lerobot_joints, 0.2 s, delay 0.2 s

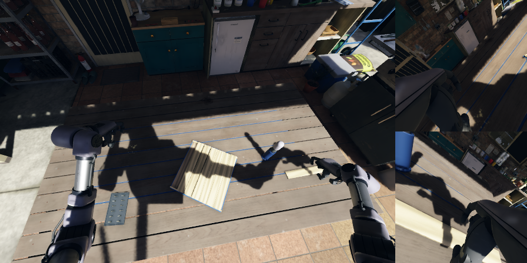R joints 13 48 51 72 -46 -42, 441 -670 787, 0 0 -100, 100 1 0, 30, tips 16 15 108, 24 77 110, 5 43 74, -11 40 66, -27 38 60. L joints 18 28 107 32 -85 0, 544 384 989, 0 0 -100, -98 17 0, 30, tips 15 -15 109, 24 -78 109, 5 -44 74, -11 -40 66, -27 -38 59. Torso joints 578. Base. Head 0 60. Camera 226 0 1595, 50 0 -87, 0 -100 0
{"right_j1.pos": 13.1, "right_j2.pos": 47.7, "right_j3.pos": 50.7, "right_j4.pos": 72.4, "right_j5.pos": -45.5, "right_j6.pos": -42.3, "right_grip.pos": 31, "right_thumb_x.pos": 15.9, "right_thumb_y.pos": 15.3, "right_thumb_z.pos": 108.2, "right_index_x.pos": 23.7, "right_index_y.pos": 77.1, "right_index_z.pos": 109.7, "right_middle_x.pos": 5.0, "right_middle_y.pos": 43.3, "right_middle_z.pos": 74.4, "right_ring_x.pos": -11.3, "right_ring_y.pos": 40.3, "right_ring_z.pos": 65.9, "right_little_x.pos": -27.1, "right_little_y.pos": 37.7, "right_little_z.pos": 59.6, "left_j1.pos": 17.5, "left_j2.pos": 28.0, "left_j3.pos": 107.2, "left_j4.pos": 32.4, "left_j5.pos": -85.3, "left_j6.pos": -0.4, "left_grip.pos": 32, "left_thumb_x.pos": 15.1, "left_thumb_y.pos": -15.3, "left_thumb_z.pos": 108.8, "left_index_x.pos": 23.8, "left_index_y.pos": -78.0, "left_index_z.pos": 109.5, "left_middle_x.pos": 5.0, "left_middle_y.pos": -43.5, "left_middle_z.pos": 74.1, "left_ring_x.pos": -11.3, "left_ring_y.pos": -40.2, "left_ring_z.pos": 65.6, "left_little_x.pos": -27.1, "left_little_y.pos": -37.7, "left_little_z.pos": 59.1, "t1.pos": 578.3, "forward.pos": 0.0, "left.pos": 0.0, "turn_left.pos": 0.0, "pan.pos": -0.1, "tilt.pos": 60.0}

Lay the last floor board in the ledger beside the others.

{"right_j1.pos": 19.4, "right_j2.pos": 45.4, "right_j3.pos": 40.0, "right_j4.pos": 74.5, "right_j5.pos": -45.7, "right_j6.pos": -52.5, "right_grip.pos": 31, "right_thumb_x.pos": 15.9, "right_thumb_y.pos": 14.9, "right_thumb_z.pos": 108.1, "right_index_x.pos": 23.3, "right_index_y.pos": 77.2, "right_index_z.pos": 109.7, "right_middle_x.pos": 5.0, "right_middle_y.pos": 43.3, "right_middle_z.pos": 74.5, "right_ring_x.pos": -11.5, "right_ring_y.pos": 40.2, "right_ring_z.pos": 65.9, "right_little_x.pos": -27.4, "right_little_y.pos": 37.9, "right_little_z.pos": 59.3, "left_j1.pos": 17.5, "left_j2.pos": 28.0, "left_j3.pos": 107.2, "left_j4.pos": 32.4, "left_j5.pos": -85.3, "left_j6.pos": -0.4, "left_grip.pos": 32, "left_thumb_x.pos": 15.1, "left_thumb_y.pos": -14.7, "left_thumb_z.pos": 108.5, "left_index_x.pos": 23.3, "left_index_y.pos": -78.1, "left_index_z.pos": 109.5, "left_middle_x.pos": 5.0, "left_middle_y.pos": -43.6, "left_middle_z.pos": 74.1, "left_ring_x.pos": -11.5, "left_ring_y.pos": -40.1, "left_ring_z.pos": 65.6, "left_little_x.pos": -27.1, "left_little_y.pos": -37.7, "left_little_z.pos": 59.2, "t1.pos": 578.4, "forward.pos": -0.3, "left.pos": -0.1, "turn_left.pos": 0.0, "pan.pos": -0.1, "tilt.pos": 60.0}
